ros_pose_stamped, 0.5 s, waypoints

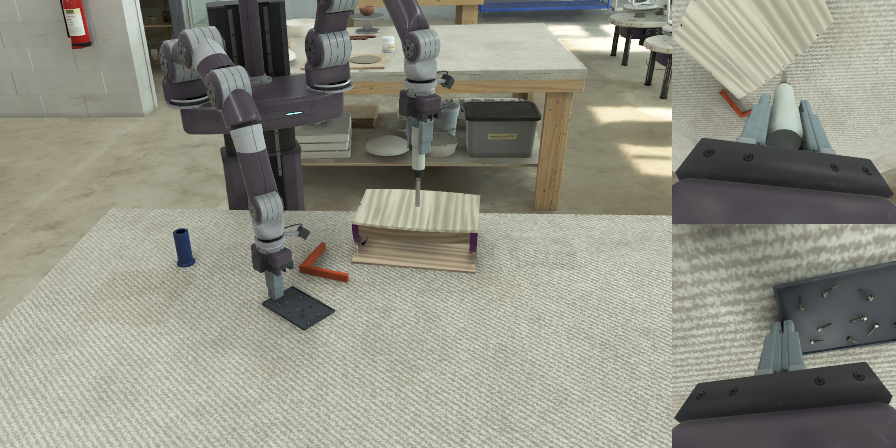R 482 -54 16, 1 0 -100, 85 52 1, 3. L 456 307 328, 0 -1 -100, 97 26 0, 35. Base. Camera 1728 -164 841, -87 18 -46, 23 97 -4
right_pose: {position: {x: 0.4822, y: -0.0543, z: 0.0159}, orientation: {x: 0.490, y: 0.872, z: 0.004, w: 0.005}}
right_gripper: {position: 0.0029}
left_pose: {position: {x: 0.4560, y: 0.3073, z: 0.3284}, orientation: {x: 0.609, y: 0.793, z: -0.003, w: 0.002}}
left_gripper: {position: 0.0346}
base: {forward: 0.0000, left: 0.0000, turn_left: 0.000}

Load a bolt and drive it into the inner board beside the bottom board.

right_pose: {position: {x: 0.4208, y: -0.0895, z: 0.0160}, orientation: {x: 0.490, y: 0.872, z: 0.001, w: 0.001}}
right_gripper: {position: 0.0003}
left_pose: {position: {x: 0.4555, y: 0.3070, z: 0.3296}, orientation: {x: 0.608, y: 0.794, z: -0.002, w: 0.001}}
left_gripper: {position: 0.0246}
